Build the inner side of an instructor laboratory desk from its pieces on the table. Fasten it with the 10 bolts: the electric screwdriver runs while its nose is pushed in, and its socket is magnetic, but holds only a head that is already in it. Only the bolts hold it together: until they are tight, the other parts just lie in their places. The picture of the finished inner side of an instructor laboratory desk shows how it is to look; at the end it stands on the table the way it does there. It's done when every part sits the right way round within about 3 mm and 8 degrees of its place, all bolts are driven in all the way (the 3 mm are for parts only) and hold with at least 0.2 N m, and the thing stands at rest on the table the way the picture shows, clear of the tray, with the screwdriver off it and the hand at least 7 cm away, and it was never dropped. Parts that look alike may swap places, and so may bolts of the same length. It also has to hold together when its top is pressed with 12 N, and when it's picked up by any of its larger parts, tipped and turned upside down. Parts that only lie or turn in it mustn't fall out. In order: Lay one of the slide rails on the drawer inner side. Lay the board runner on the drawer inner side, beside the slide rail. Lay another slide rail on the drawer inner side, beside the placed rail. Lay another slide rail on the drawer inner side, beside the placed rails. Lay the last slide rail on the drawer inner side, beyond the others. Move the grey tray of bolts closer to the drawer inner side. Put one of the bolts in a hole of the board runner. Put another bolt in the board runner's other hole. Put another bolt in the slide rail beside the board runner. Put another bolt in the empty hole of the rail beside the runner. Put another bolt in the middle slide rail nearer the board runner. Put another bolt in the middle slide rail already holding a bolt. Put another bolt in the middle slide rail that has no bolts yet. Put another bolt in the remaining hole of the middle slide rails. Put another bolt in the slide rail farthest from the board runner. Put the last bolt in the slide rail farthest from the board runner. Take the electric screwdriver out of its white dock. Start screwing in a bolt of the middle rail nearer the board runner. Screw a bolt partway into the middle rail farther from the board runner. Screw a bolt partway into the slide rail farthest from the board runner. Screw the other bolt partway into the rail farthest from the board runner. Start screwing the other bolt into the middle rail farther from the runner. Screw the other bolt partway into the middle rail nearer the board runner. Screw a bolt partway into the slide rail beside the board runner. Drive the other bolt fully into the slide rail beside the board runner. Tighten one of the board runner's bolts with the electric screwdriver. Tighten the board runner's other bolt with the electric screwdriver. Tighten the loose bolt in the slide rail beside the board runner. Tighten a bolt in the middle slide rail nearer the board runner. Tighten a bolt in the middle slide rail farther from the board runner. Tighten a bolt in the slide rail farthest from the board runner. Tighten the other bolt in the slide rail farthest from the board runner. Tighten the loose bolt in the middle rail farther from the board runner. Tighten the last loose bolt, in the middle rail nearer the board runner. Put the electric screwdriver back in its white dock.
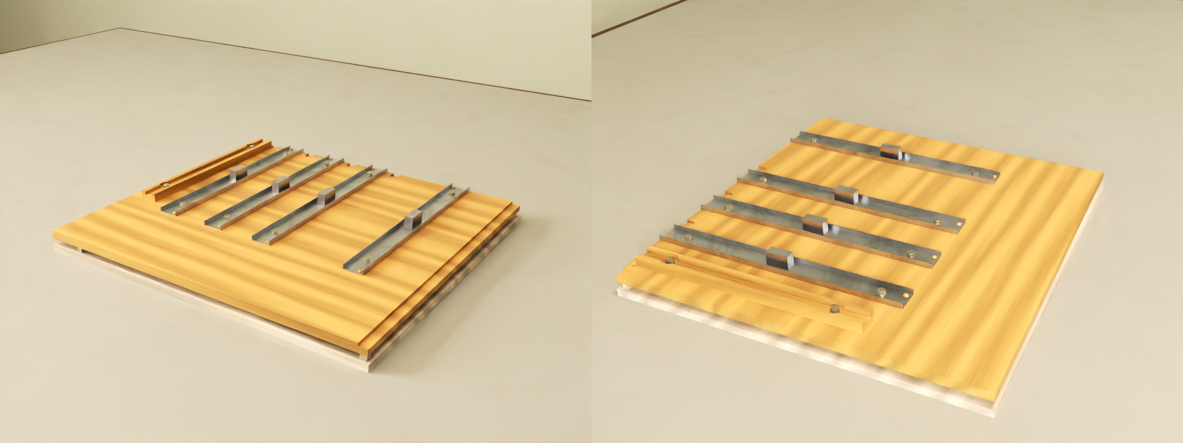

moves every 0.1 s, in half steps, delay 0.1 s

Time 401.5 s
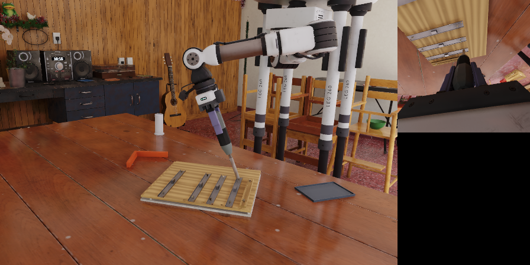C516 R519568494536593490527500596033e587497494

hold
R502496499
R508492499501500504500
R516490496502500510500
R524488495504500516500
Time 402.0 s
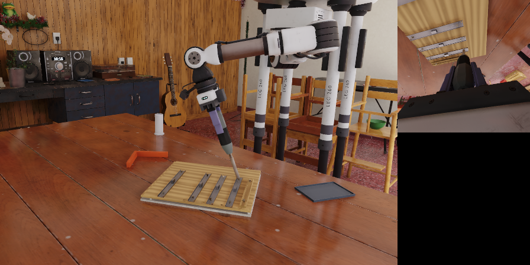C516 R520567493533594491527500596033e590497494

R529488493506500521500
R533488492507500523500e584504513
R535490491507500523500
R535492491507500523500
R533494492507500523500
